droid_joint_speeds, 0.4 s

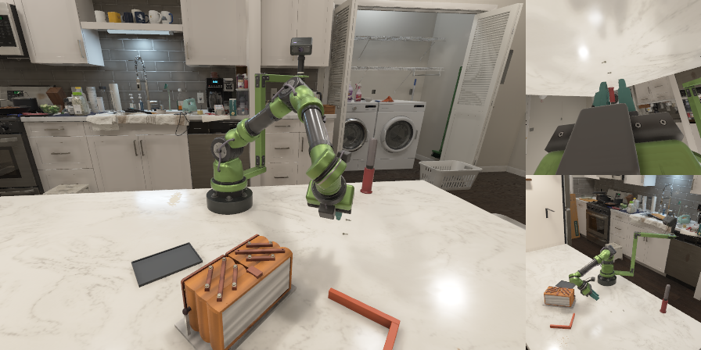R joints -10 52 -52 86 14 131 -24, 414 -40 118, -17 67 -72, -97 -25 0, 20. Camera 634 -599 417, -59 74 -33, 78 62 0

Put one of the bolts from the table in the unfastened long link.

[-0.43, 0.08, -0.32, 0.84, 1.10, -0.17, 0.38, 0.79]
